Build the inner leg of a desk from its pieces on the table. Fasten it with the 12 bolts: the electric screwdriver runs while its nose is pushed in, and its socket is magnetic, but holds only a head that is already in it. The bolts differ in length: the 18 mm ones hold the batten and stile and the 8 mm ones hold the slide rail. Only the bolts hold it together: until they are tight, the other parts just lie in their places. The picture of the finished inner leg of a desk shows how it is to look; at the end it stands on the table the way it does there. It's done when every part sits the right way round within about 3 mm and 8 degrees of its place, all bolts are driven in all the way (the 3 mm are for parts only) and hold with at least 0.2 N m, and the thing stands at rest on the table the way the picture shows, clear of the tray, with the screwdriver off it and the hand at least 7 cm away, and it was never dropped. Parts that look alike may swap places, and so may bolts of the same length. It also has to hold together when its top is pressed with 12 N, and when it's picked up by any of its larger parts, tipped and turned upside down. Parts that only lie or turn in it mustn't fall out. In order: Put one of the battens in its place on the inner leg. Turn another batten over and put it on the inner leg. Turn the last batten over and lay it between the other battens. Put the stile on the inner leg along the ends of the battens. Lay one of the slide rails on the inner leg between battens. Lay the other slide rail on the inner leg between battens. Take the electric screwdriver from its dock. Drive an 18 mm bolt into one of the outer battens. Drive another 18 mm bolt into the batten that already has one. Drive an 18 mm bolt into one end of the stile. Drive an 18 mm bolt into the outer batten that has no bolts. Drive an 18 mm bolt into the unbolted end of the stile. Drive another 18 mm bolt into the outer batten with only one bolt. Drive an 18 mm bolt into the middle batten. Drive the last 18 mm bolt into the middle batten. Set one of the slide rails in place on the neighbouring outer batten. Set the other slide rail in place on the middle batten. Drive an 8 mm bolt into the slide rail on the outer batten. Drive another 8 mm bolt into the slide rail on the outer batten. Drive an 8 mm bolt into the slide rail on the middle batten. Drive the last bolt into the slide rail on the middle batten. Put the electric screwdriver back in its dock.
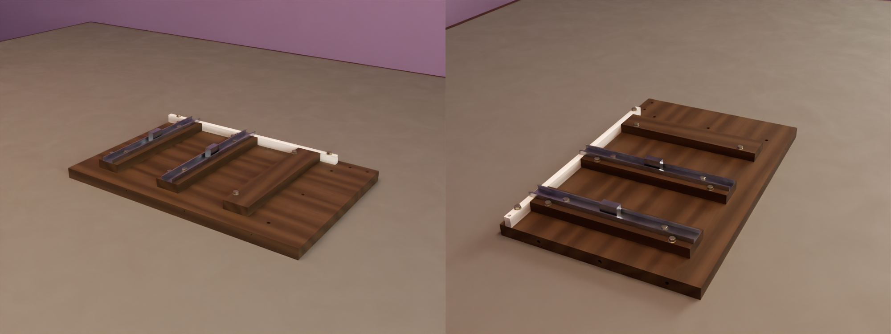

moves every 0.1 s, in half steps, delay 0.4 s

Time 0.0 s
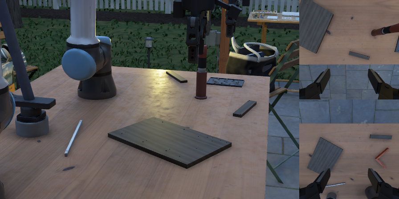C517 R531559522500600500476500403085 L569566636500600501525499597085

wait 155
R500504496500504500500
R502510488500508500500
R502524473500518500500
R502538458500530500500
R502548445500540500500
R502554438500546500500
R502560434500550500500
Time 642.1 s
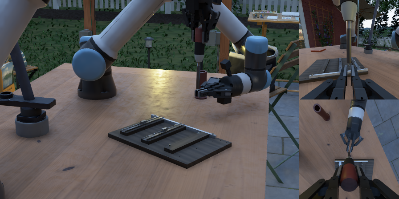C517 R543565622502600502572500431031 L545611623419500442442500581008

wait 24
L501500502
R497496499 L504500505
R495496498 L510500509
R485498496 L520500517501500497500
R469504489 L528500529499500494503
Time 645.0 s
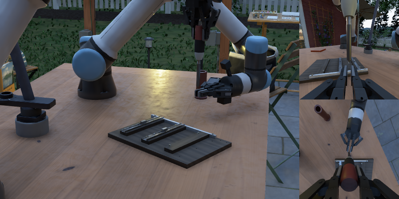C517 R543564622502600502572500431031 L545611623419500442442500581008

R447512483 L534496549499498483503
R432526479 L535494566500498474495
R423534477 L530492581500500465500
R419536474 L525492589500502459500
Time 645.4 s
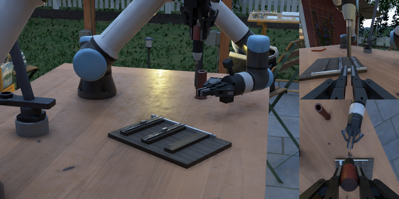C517 R541564621502600502572500431031 L548611626419501442442501581008

R416538473 L524488596500502454500
R426540475 L523490595501504456500
R444540481 L525492594503506455500
R461536486 L526490596503508455500
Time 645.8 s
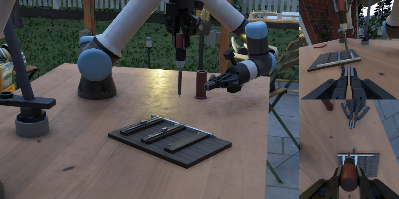C517 R526571616502600502572500431031 L555610641421518441443513581004

R480530493 L525486594503510455500
R490526498 L526486596504510453500
R498518501 L525490594506512454500
R500510500 L524496596506514454500
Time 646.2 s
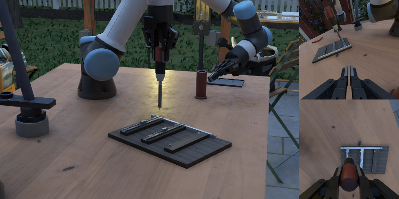C517 R511580611502600502572500431031 L560608662430543443452531582004

L523504595507516451500
L524512592509516450500
L525518594511518450500
L524524596514520451500
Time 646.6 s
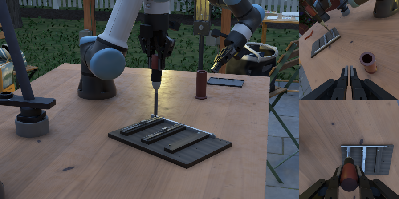C517 R509585611502600502572500431031 L565606683444566449471542586004

L524524596516520450500
L525526598516520450500
L525526594518522451500
L525526594521522452500
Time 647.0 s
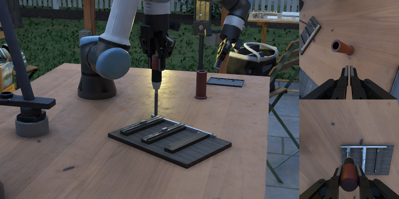C517 R510585611502600502572500431031 L570609704466584459497543590004

L527524593522522454500
L524524587523522457500
L522528571520518465500
L517532554517514473500
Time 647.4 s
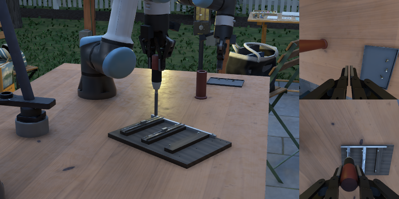C517 R510585611502600502572500431031 L576614725493596472525529593004

L509534535512508482500
L504530515507504491500
L502522504
L500512500
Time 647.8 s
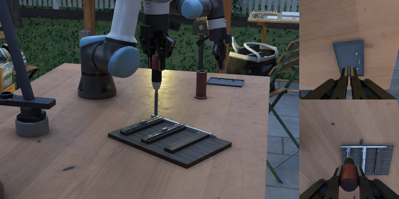C517 R510585611502600502572500431031 L581620742517597485543506590004

L500504500
hold
hold
hold
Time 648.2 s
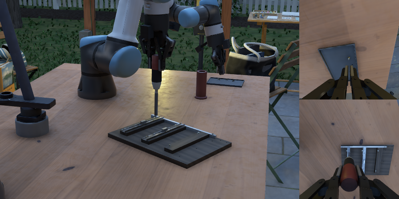C517 R510585611502600502572500431031 L581625746522597489546500589004

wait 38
L500504500499504498500
R497500499 L497510499499510498500
R497502497 L497518499500512500500
R494502496 L497520499500514500500
R494502496 L497518499500510500500
R497504497 L497514499
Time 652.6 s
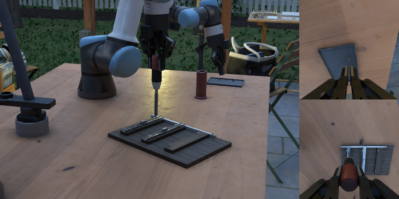C517 R510585611502600502572500431031 L581626746523597488547500588004

R497506499 L497510499501498502500
R500506500 L496506502502496506500
R500504500 L497502503507488512500
R500502500 L497502503510478519500
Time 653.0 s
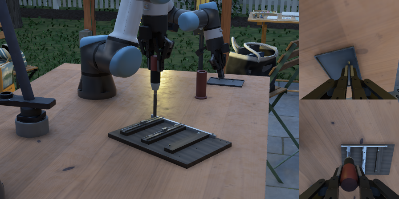C517 R509586610502600502572500431031 L581630746522597486554500584004

L497502503513472525500
L497502503514470527500
R500500500 L492502506509478520500
L483500507505488511500
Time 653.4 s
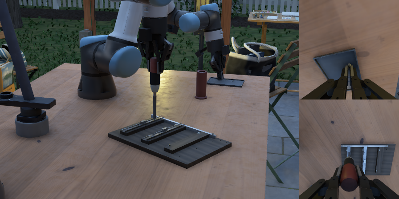C517 R508587610502600502572500431031 L580631746518598489551500586004

L475500508
R500498500 L473500507501498502500
L477500508
L483500507
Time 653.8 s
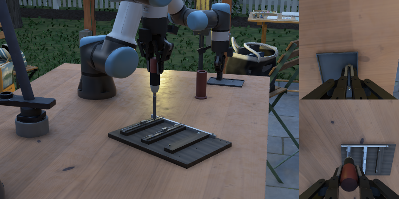C517 R508588610502600502572500431031 L579632747502600499533500594004

L491500504
L494500502
hold
hold
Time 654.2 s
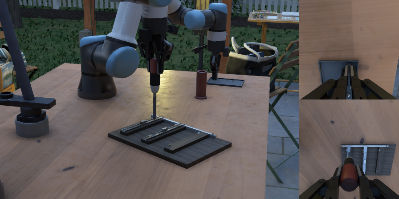C517 R508588610502600502572500431031 L574632748500600500531500595004

hold
hold
hold
hold
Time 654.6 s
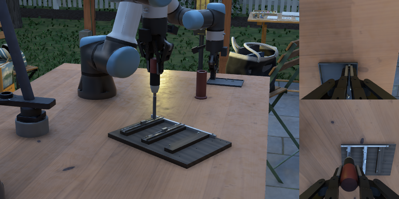C517 R508588610502600502572500431031 L573632749500600500531500595002

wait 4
R500500500
R500502500
R500504500
hold
R499502498
hold
hold
hold
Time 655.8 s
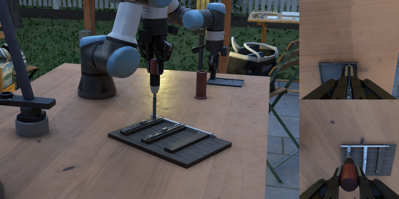C517 R508588610502600502572500431031 L573632749500600500531500595002

hold
hold
hold
hold
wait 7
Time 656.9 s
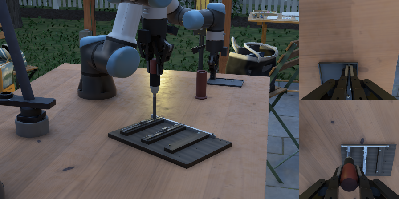C517 R508588610502600502572500431031 L573632749500600500531500595002

hold
hold
hold
hold
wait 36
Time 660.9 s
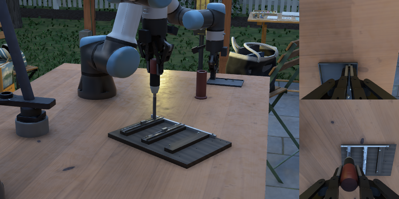C517 R508588610502600502572500431031 L573632749500600500531500595002

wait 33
L499502498
hold
hold
L502500499
hold
hold
hold
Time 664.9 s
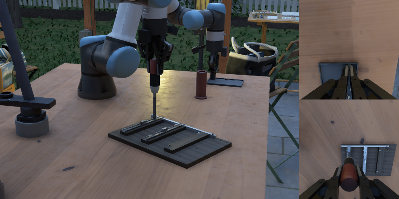C517 R508588610502600502572500431031 L573632749500600500531500595002

hold
hold
L502500499500500500497
hold
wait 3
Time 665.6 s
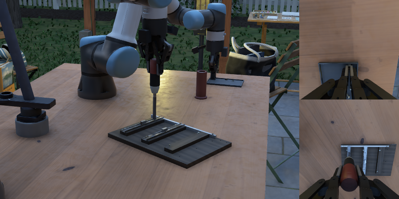C517 R508588610502600502572500431031 L573632749499600500531500595002

hold
hold
hold
hold
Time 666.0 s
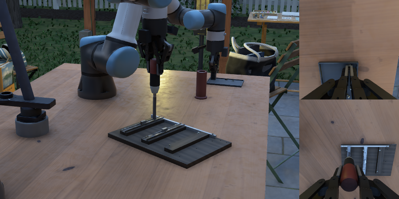C517 R508588610502600502572500431031 L573632749499600500531500595002

hold
L498498501
L496496502
L498490501
R500506500 L502476499
R500510500 L505462496
R500512500 L503452486
R500512500 L500456465
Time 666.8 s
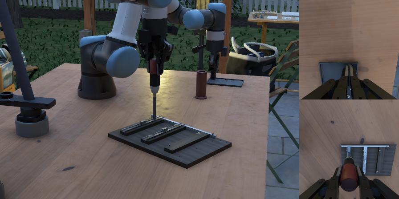C517 R508588610502600502572500431031 L573631749500600500531500595001

R500512500 L499470437
L499484416
L501492406
L502494397
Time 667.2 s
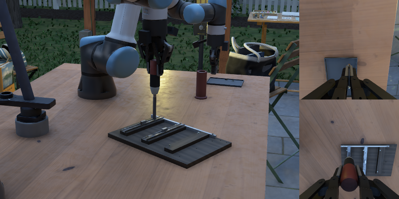C517 R508589610502600502572500431031 L573624747500600500531500595001

L501498395
L500498393
L501500395
L502500397
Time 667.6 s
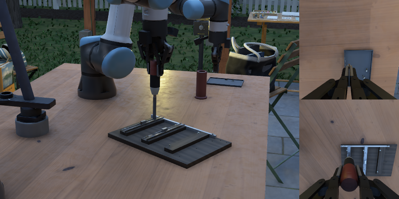C517 R508589610502600502572500431031 L573619731500600501531500595001

R500510500 L500498393
L496496395496498502500
L491494397493492503500
L481496399488482507500
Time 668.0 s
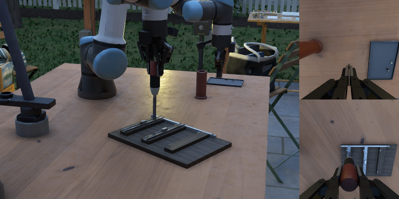C517 R508589610502600502572500431031 L574619708500600501531499595001

R500510500 L473498401484470513500
L465500398479462518500
L461500399478460520500
L459498398480458524500
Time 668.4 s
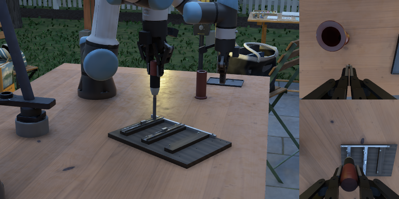C517 R508590610502600502572500431031 L573618685498600499528501596001

L457496399481458526500
L460494402481460528500
L460494402482460529500
L463496403483460531500
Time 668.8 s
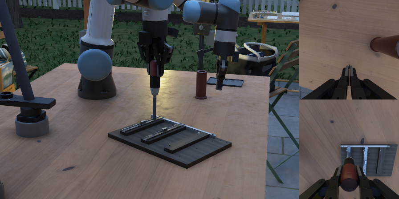C517 R508590610502600502572500431031 L566618663489598485502515599001

R500508500 L459498400484460533500
L459498400484462535500
R500508500 L460496402487464536500
L458496403488466538500
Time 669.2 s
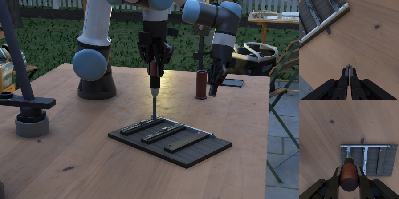C517 R508590610502600502572500431031 L557617641478592469469523592001

L459496400489466540500
L462500405491470539500
L465502417491474534500
R500504500 L470510435493480525500
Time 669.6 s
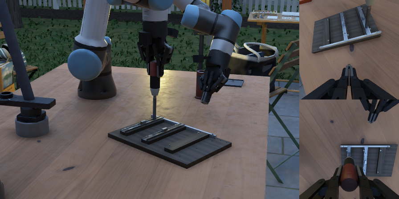C517 R508590610502600502572500431031 L548616619467582453439519577001

R500498500 L478524455495490513500
R500496500 L482534468496496506500
R501498502 L485538474
R501498502 L486536478
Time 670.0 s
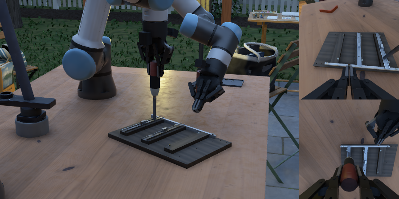C517 R508590610502600502572500431031 L540616599458569441420504560001

L491532484
R500500500 L496524491
L498516496
L498510501
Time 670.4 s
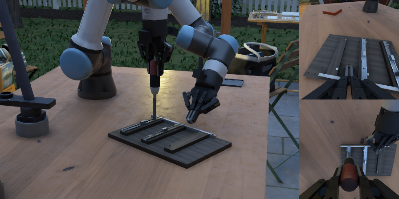C517 R508589610502600502572500431031 L535622590456565438418499557001

L500508500
hold
hold
hold
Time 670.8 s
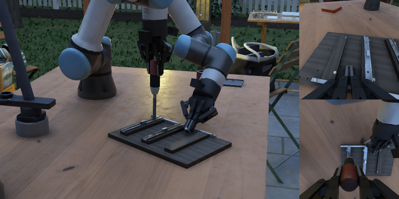C517 R508589610502600501572500431031 L534628588456565437418499557001

hold
hold
hold
hold
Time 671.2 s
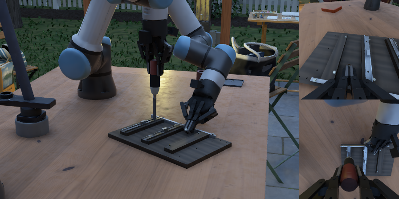C517 R508589610502600501572500431031 L534628588456564437418500557001

hold
hold
hold
hold
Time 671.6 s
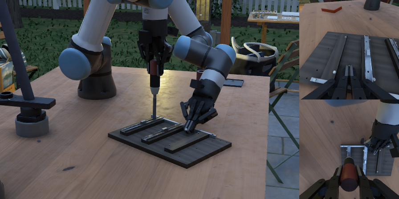C517 R508589610502600501572500431031 L534628588456564437418500557001

hold
hold
hold
hold
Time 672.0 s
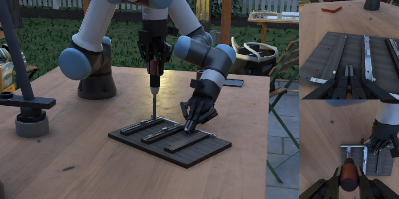C517 R508589610502600501572500431031 L534628588456564437418500557001

hold
hold
hold
hold
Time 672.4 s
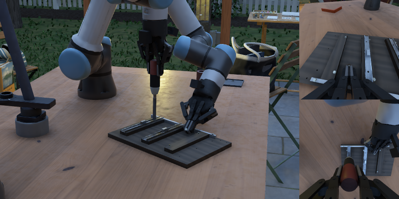C517 R508589610502600501572500431031 L534628588456564437418500557001

hold
hold
hold
hold
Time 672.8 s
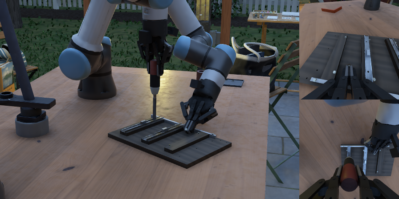C517 R508589610502600501572500431031 L534628588456564437418500557001

hold
hold
hold
hold
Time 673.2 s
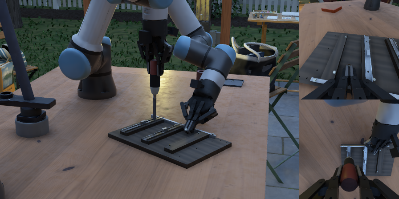C517 R508589610502600501572500431031 L534628588456564437418500557001

hold
hold
hold
hold
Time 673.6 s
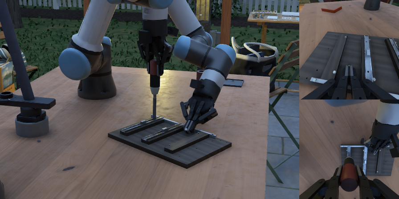C517 R508589610502600501572500431031 L534628588456564437418500557001

hold
hold
hold
hold
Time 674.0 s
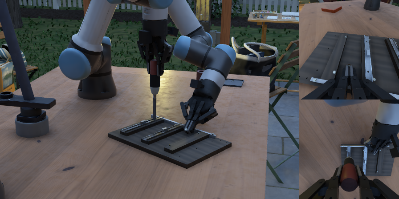C517 R508589610502600501572500431031 L534628588456564437418500557001

hold
hold
hold
hold
